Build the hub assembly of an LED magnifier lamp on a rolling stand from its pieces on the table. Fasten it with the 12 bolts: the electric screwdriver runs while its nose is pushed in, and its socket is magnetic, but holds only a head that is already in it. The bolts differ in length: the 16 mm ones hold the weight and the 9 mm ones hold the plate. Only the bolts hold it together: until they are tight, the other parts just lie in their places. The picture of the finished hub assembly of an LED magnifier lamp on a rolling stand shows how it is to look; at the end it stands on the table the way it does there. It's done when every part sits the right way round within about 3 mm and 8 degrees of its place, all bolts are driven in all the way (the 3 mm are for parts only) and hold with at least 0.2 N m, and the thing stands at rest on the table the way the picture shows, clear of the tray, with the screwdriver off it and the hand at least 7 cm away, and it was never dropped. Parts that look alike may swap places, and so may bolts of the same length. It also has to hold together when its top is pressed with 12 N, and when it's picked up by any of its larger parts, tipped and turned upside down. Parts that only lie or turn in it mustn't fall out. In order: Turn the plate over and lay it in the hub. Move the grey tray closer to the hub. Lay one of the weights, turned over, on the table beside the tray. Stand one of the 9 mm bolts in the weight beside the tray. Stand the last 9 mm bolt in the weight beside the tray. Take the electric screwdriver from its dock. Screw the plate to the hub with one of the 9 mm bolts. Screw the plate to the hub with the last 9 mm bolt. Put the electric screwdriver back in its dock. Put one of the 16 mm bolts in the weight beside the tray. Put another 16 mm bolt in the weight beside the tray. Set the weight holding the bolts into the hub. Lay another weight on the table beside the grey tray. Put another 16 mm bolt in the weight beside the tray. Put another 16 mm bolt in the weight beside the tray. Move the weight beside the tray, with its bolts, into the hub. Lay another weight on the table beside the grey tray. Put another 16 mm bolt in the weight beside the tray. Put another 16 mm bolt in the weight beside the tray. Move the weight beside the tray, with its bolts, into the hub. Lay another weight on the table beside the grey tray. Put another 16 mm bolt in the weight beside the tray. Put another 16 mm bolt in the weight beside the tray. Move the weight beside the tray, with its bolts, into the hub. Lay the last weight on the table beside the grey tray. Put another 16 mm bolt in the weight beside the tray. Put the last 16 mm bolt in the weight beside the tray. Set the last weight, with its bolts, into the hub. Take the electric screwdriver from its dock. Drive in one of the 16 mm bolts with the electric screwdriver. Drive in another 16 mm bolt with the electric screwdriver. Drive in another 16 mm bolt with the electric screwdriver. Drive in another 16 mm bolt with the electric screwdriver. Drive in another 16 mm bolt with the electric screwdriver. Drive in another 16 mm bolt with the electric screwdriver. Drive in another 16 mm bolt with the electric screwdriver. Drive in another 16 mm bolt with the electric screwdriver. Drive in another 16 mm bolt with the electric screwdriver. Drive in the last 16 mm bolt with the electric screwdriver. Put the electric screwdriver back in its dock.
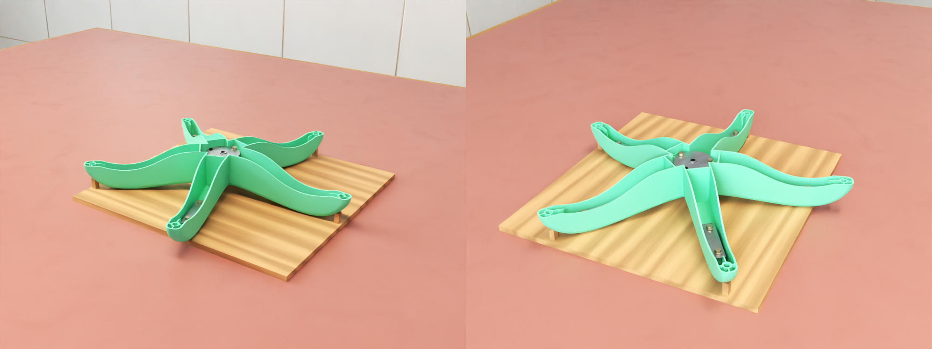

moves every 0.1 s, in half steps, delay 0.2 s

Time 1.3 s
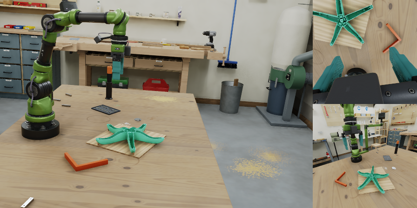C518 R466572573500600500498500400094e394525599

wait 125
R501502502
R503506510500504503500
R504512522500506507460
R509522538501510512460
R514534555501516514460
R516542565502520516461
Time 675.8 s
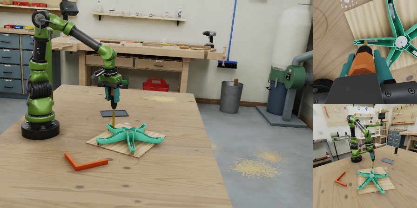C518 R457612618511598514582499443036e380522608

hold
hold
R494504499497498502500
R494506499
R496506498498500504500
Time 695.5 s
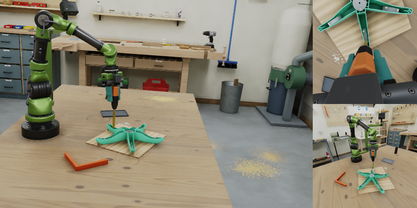C518 R457612619512599489432501427036e382523607

hold
hold
hold
hold
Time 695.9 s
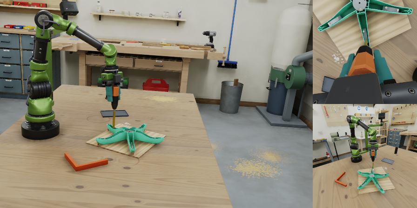C518 R457612619512599489432501427036e382523607

hold
hold
hold
hold
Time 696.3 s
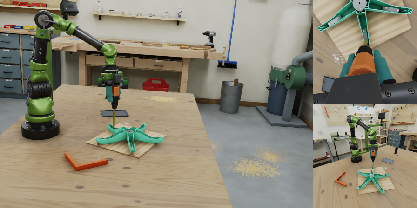C518 R457612619512599489432501427036e382523607

hold
hold
hold
hold
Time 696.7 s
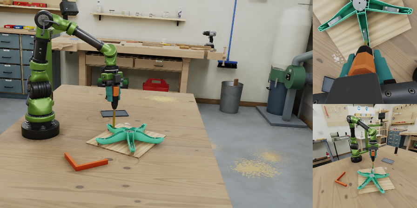C518 R457612619512599489432501427036e382523607

hold
hold
hold
hold
hold
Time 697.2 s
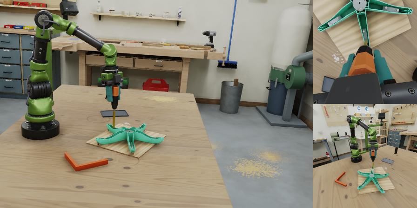C518 R457612619512599489432501427036e382523607

hold
hold
hold
hold
hold
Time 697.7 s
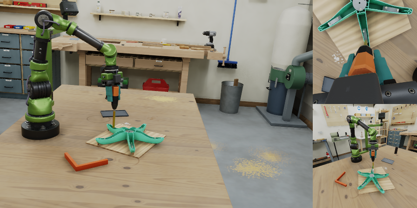C518 R457612619512599489432501427036e382523607

hold
hold
hold
hold
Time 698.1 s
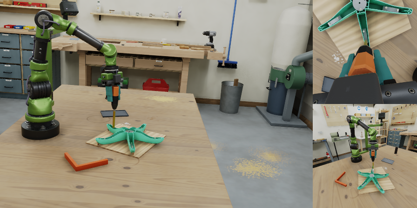C518 R457612619512599489432501427036e382523607

hold
hold
hold
hold
hold
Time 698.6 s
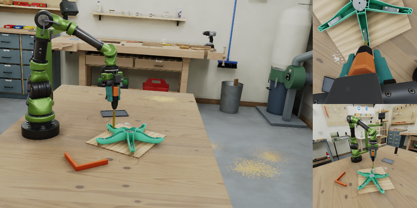C518 R457612619512599489432501427036e382523607

hold
hold
hold
R496504498
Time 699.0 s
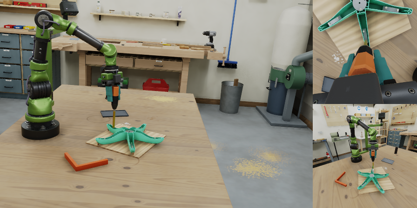C518 R457612619512599489432501427036e382523607

hold
R496504498
hold
hold
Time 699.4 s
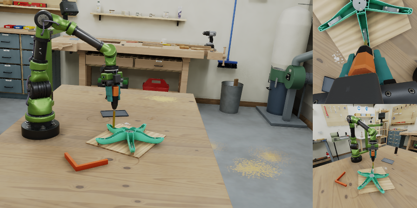C518 R457612619512599490432501427036e382523607

R496504498
hold
hold
hold
hold
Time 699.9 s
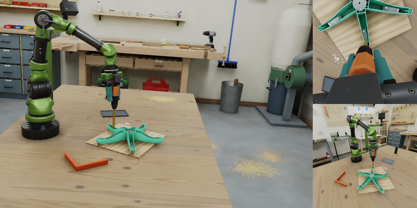C518 R457612619513599490432501427036e382523607

hold
hold
R494506499
R493506498
R493508498
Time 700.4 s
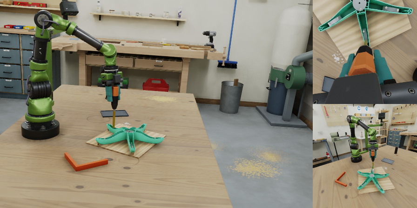C518 R457612619513599490432501427036e381523607

R493508498
hold
hold
hold
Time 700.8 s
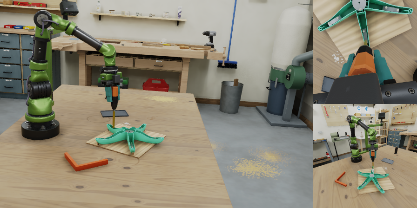C518 R457612619513599490432502427036e381523608

R497506500
hold
hold
hold
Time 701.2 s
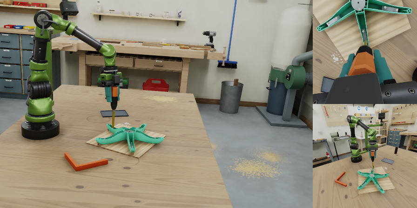C518 R457613619512599489432501427036e381523608

hold
hold
hold
hold
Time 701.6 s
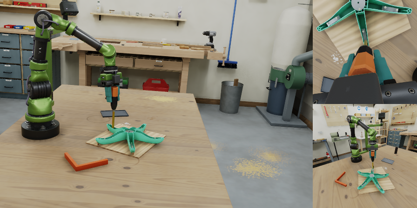C518 R457613619513599489431501427036e381523608

hold
hold
hold
hold
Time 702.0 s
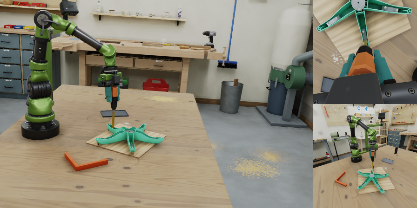C518 R457613619513599489432501427036e381523608

hold
hold
hold
hold
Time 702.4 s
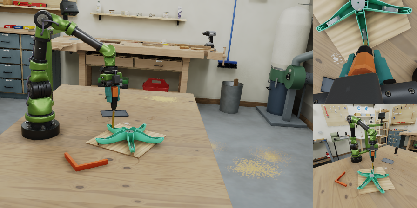C518 R457613619513599489431501427036e381523608

hold
hold
hold
hold
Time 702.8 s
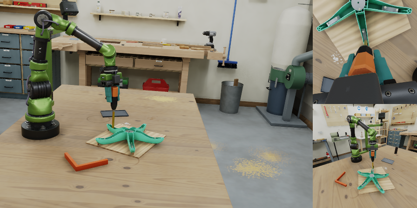C518 R457613619513599489431501427036e381523608

hold
hold
hold
hold
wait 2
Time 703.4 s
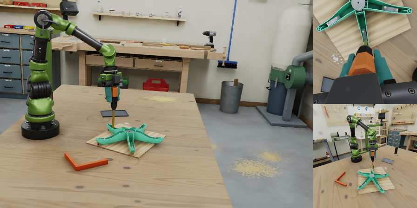C518 R457613619513599489431501427036e381523608

hold
hold
hold
hold
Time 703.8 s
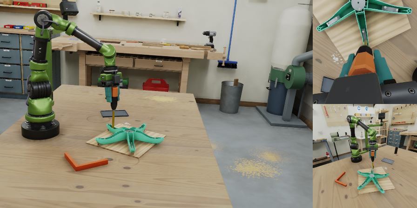C518 R457613619513599489431501427036e381523608

hold
hold
hold
hold
hold
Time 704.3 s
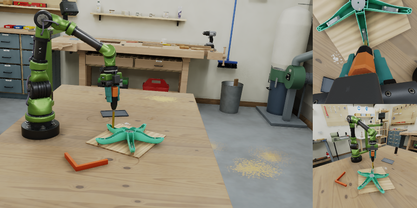C518 R457613619513599489431501427036e381523608

hold
hold
hold
hold
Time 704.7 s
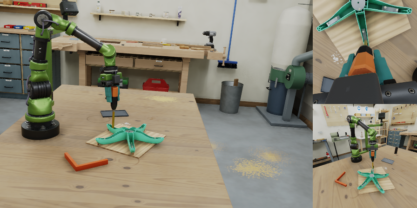C518 R457613619513599489431501427036e381523608

hold
hold
R497506500
hold
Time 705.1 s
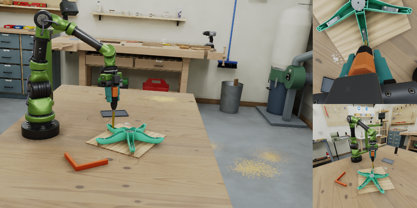C518 R457613619513599489431501427036e381523608

R497506500
hold
R497508500
hold
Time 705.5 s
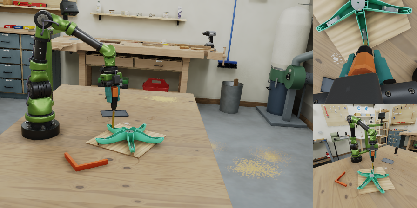C518 R457613619512599489431501427036e381523607

hold
hold
hold
hold
